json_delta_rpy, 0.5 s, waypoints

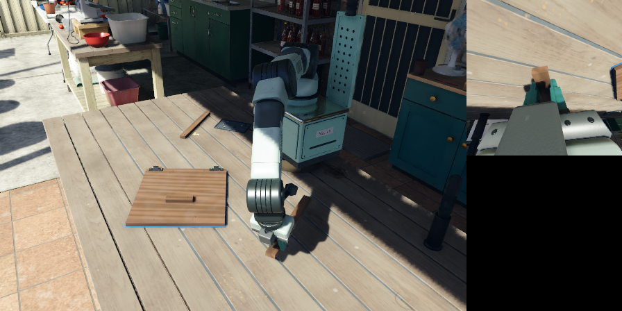R 370 389 62, -36 -22 -91, 52 -86 0, 25. Camera 830 963 729, -43 -75 -49, -87 50 0

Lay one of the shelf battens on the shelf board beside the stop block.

{"arm": {"position": {"x": 76.5, "y": -118.8, "z": 16.6}, "rotation": {"roll": -0.4, "pitch": 0.5, "yaw": -30.3}, "grip": 0.00}}
